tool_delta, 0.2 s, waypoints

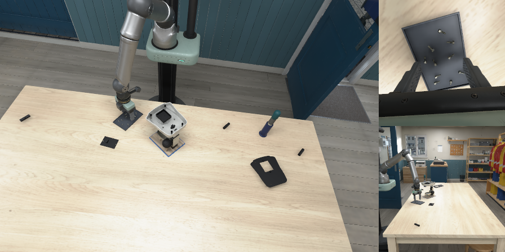R -256 988 746, 1 100 -1, 73 -2 -68, 70. Base. Camera 1788, 8 82 57, 100 -9 0

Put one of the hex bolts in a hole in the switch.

R503502488495502531460 B500500500
